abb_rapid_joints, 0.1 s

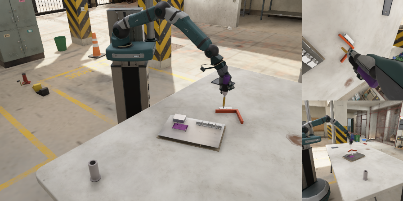R joints -63 60 69 13 -110, 432 656 193, 80 32 -51, -60 47 -64, 0, tips 72 92 78, 22 53 86, 5 43 73. Torso joints 716. Base. Camera 1692 394 815, -87 -12 -48, -11 99 -4
MoveAbsJ [-63.2,60.3,68.6,13.4,-110.0], vmax, fine, tool0;
g_MoveTo 0.0;
Set_thumb [71.5,92.0,78.4];
Set_index [22.1,53.1,85.8];
Set_middle [4.7,43.0,72.6];
Set_torso [715.9];
Set_base [0.0,0.0,0.0];

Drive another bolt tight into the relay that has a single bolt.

MoveAbsJ [-59.1,59.3,70.8,12.3,-110.0], vmax, fine, tool0;
Set_thumb [64.0,95.6,79.5];
Set_index [22.3,51.6,81.4];
Set_middle [4.8,44.0,66.7];
